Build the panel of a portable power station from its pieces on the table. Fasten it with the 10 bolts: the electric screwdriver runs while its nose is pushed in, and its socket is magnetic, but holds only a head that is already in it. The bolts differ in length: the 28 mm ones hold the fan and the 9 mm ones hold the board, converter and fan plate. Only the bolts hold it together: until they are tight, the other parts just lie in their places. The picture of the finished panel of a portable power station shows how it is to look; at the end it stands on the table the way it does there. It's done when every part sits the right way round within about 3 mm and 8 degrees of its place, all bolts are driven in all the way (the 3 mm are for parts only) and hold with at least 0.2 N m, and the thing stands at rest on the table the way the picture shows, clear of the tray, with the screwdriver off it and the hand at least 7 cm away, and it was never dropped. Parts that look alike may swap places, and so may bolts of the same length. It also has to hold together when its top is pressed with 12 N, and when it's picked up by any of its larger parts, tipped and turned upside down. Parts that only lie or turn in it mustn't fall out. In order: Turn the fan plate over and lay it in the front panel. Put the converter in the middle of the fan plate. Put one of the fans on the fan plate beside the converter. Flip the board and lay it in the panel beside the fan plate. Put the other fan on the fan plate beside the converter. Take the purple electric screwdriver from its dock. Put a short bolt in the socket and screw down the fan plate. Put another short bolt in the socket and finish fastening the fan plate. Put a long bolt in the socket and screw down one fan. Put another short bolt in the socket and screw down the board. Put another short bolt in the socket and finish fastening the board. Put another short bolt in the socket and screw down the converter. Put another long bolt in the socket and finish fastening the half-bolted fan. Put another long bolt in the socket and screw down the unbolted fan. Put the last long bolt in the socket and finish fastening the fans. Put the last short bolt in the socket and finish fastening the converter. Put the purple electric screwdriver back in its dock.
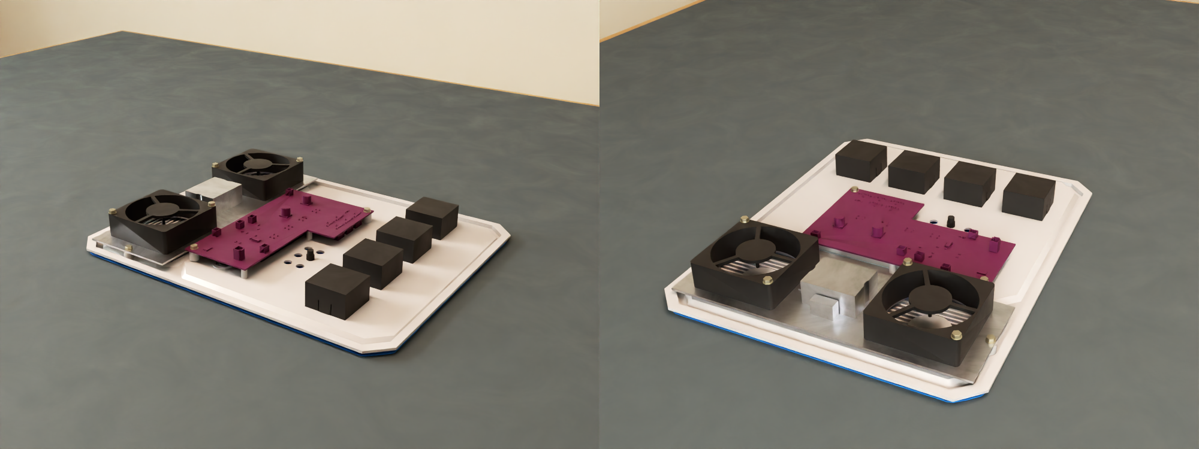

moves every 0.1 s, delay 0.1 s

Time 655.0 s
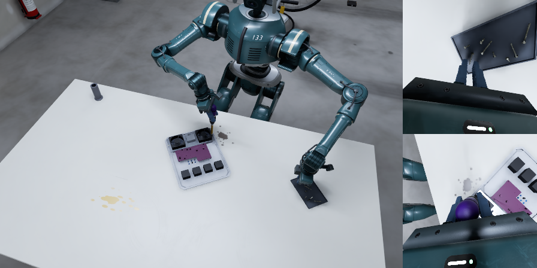C551 R516748474539591487470499405032e451710541 L610780407503599515476515404013e650692452

R499499501
R500499500
hold
R500498500
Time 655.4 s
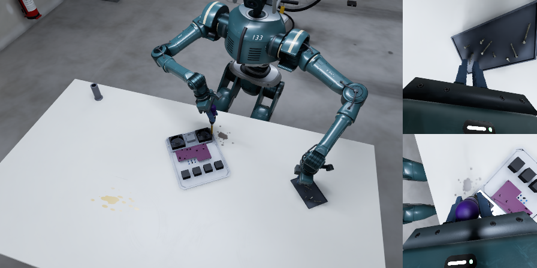C551 R516749474539591487470500405032e451710541 L610780407503599515476515404013e650692452

hold
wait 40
R500499501 L500500501
R500500500 L500504501
R500501500 L500506501
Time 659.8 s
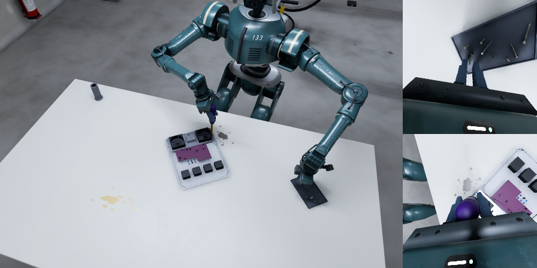C551 R516749474539591487470500405032e451710541 L610780407503599515476515404013e650692452

L499506501
R499500501 L499503501
R500500500 L500501501
hold
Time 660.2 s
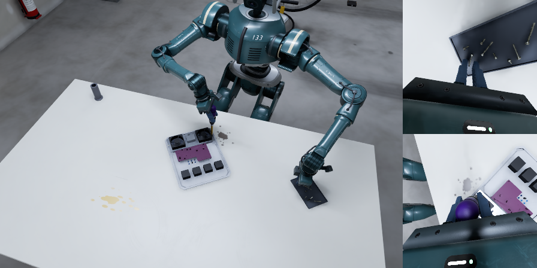C551 R515749474539591488470500405032e451710541 L610783407503599515476515404012e649693452

R501501500
L500501501500500500495
R501501501
R500502502 L500501500
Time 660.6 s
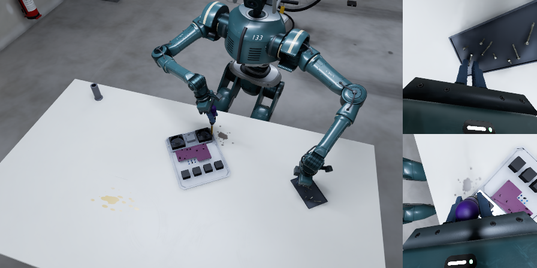C551 R516749473539591488470500405032e451710540 L610783407503599514476515404006e649693452

R500504502 L499500500
R500506502 L499500499499501500500
R500507501 L499500498497501501500
R500507501 L499501498494500502500
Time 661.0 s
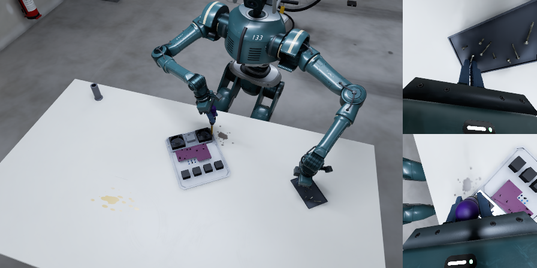C551 R516750474539591487470500405032e451710541 L610783407503599514476514404004e648693452

L499502498490500502500
L499502498489500502500
L499502499492500502500
L499502499
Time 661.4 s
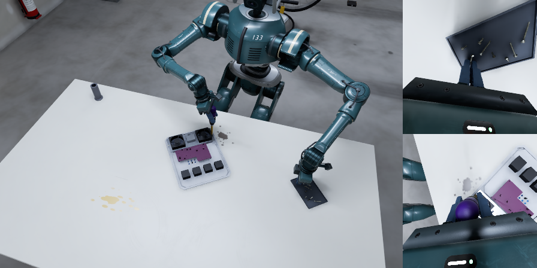C551 R516750474539591488470500405032e451711541 L610783407501600503476503403004e652692454

L499502499498500501500
R500506501 L499502499499500500495
hold
hold
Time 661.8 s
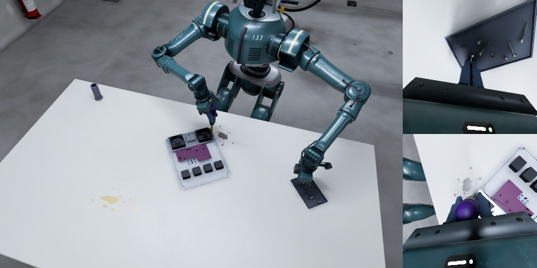C551 R515750474539591488470500405032e451711541 L610783406500600501476501403002e653692455

hold
L500502501
hold
hold
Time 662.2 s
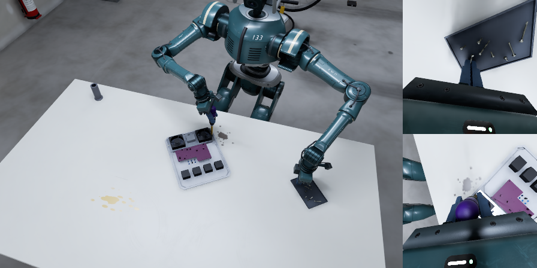C551 R515750474539591488470500405032e451711541 L610783406500600501476501403002e653692455

hold
R500506501
hold
hold
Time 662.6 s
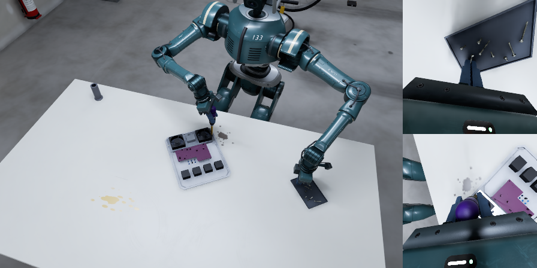C551 R515751474539591488470500405032e451711541 L610783406500600501476501403002e653692455

hold
hold
hold
hold
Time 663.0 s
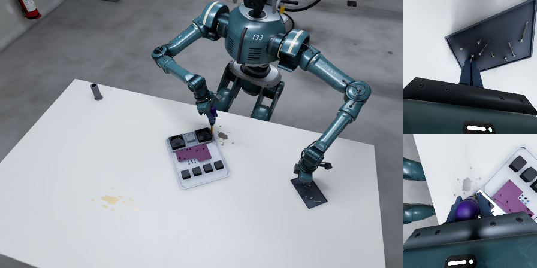C551 R515751474539591488470500405032e451711541 L610783406500600501476501403002e653692455

hold
hold
hold
R500506501
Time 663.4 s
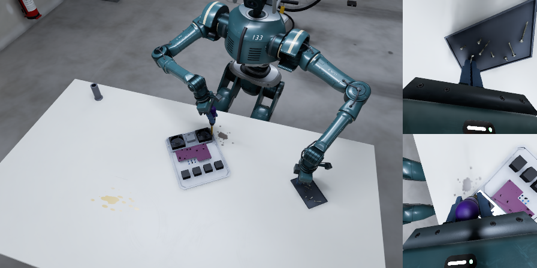C551 R515751474539591488470500405032e451711541 L610783406500600501476501403002e653692455

hold
hold
hold
hold
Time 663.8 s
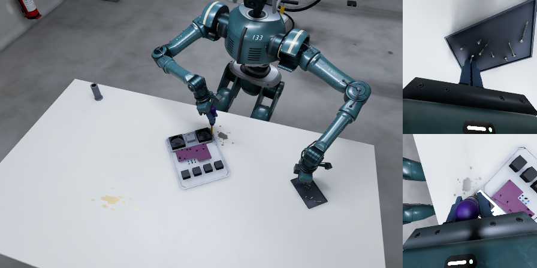C551 R515751474539591488470500405032e451711541 L610783406500600501476501403002e653692455

hold
hold
hold
hold
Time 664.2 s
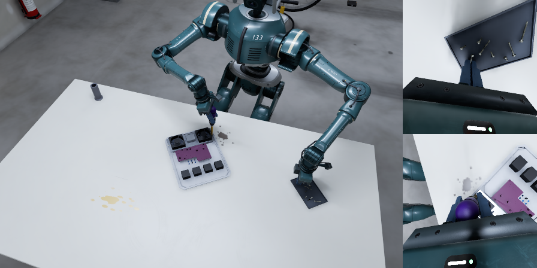C551 R515751474539591488470500405032e451711541 L610783406500600501476501403002e653692455

hold
hold
hold
hold
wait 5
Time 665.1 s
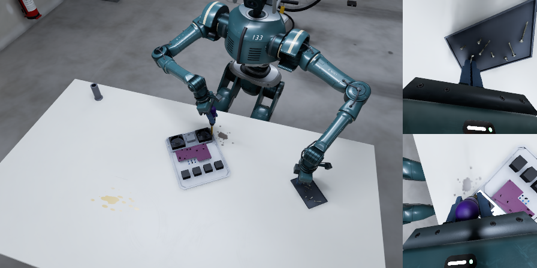C551 R515751474539591488470500405032e451711541 L610783406500600501476501403002e653692455

hold
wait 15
R500504501 L500500501
R500502501 L500495501
R500496501 L499489502500503501500
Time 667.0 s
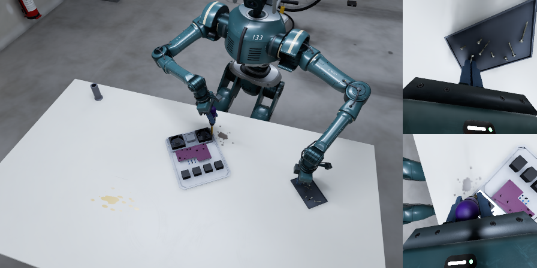C551 R515751474539591488470500405032e451711541 L610783406500600501476501403002e653692455

R500486501 L496483504500508502500
R501477501499499500500 L491482506500516504500
R502469499499498499500 L486485509500524507500
R503473498499496498500 L484490511500530508500
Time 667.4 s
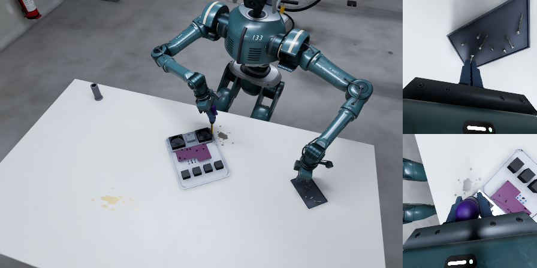C551 R516746474539591487470499405032e451709541 L608778407497600501464500407002e656691457

R504480495498493496500 L482492512500533509500
R505487493497490495500 L481492512499534509500
R506491491497490495500 L482491512498534510500
R507493491496490494500 L481491511497534511500
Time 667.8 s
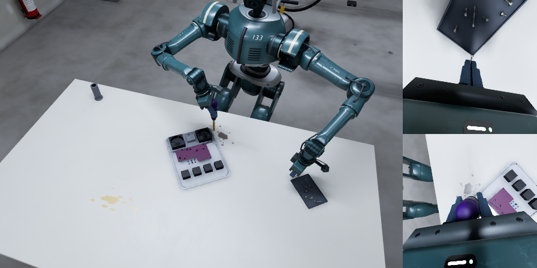C551 R517738471545589489479498402032e452706538 L601775412486599505427493432002e657691458

R507494491496490494500 L482492512496533511500
R507493491496489494500 L481492512494534511500
R507492491496490494500 L482492512493534511500
R506493492495490494500 L482492512492533511500
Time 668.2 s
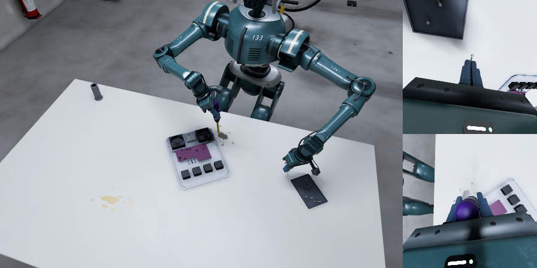C551 R520736467553584492494495400032e455707535 L593772416474596508406477474002e658690459

R506493491495490494500 L481491512491533512500
R506492491495491494500 L481491513491532512500
R506492491495491494500 L482492512490531512500
R507493491495491493500 L481491512488531513500
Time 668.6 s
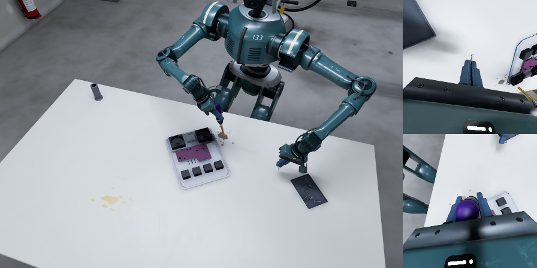C551 R523733463561579495507488401032e458708531 L585769421463592512410462522002e659691460

R507493491494491493500 L482491512488531513500
R507493492494491493500 L482491512487531514500
R506493492494491494500 L482491512486530514500
R506492491494491493500 L482491512485529514500e500497500
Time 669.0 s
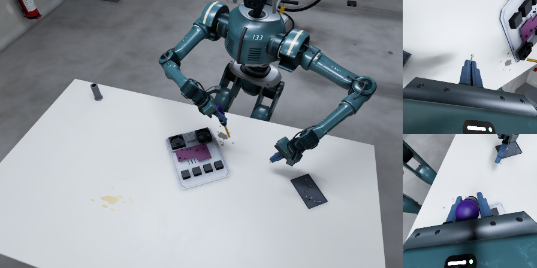C551 R525731459569572498519479404032e462710528 L577765425452586515438454564002e660691460

R506492491494492493500 L482491512484528514500
R507492492494492493500 L482490512483528514500
R506492493493492493500 L482490513481528514500
R505492493492492493500 L481490514481527515500
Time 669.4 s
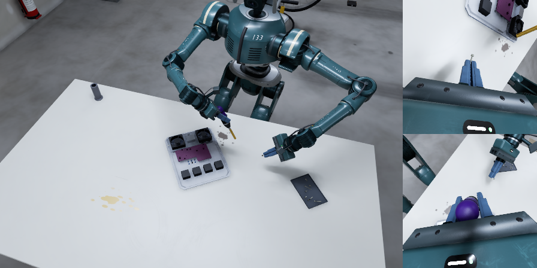C551 R528729454576565502528469409032e467710524 L570762429442580518478463591002e660691461

R505492494493493493500 L481491514481526515500
R506493494493493493500 L481493513482523514500
R507494493493493493500 L481497512484519512500
R508498494494495494500 L483501510489512508500
